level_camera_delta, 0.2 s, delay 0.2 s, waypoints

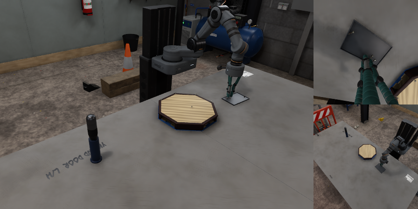R 475 693 1288, 0 100 0, 34 0 -94, 11. Base. Camera 715, 2 52 85, 100 -4 0

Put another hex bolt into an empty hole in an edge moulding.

R504502500500500500499 B500500500
